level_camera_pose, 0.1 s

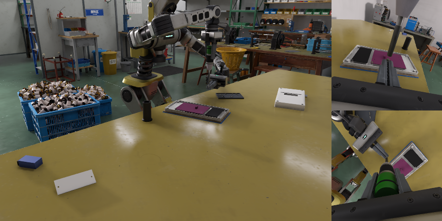R 225 228 1360, 0 100 -1, 47 0 -88, 37. L 232 394 1369, -53 17 -83, -84 0 54, 2. Base. Camera 490, 0 36 93, 100 0 0
R556557590500600499547500412037 L558599592447517417416500554002 B500500500

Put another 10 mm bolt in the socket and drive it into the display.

R556558590500600499547499412027 L558599592447517417416500554000
